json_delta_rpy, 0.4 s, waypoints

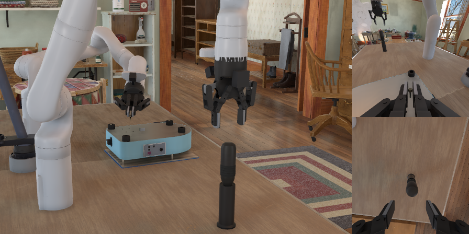R 442 -606 278, 0 0 -100, 99 14 0, 62. L 367 34 161, -32 -88 -34, -94 33 3, 8. Camera -65 -1672 565, 32 92 -24, 94 -33 1

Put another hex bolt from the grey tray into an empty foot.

{"right": {"position": {"x": -0.1, "y": -0.1, "z": 0.3}}, "left": {"position": {"x": -27.5, "y": -59.5, "z": -6.5}, "rotation": {"roll": -2.9, "pitch": -1.0, "yaw": -0.5}, "grip": 0.07}}
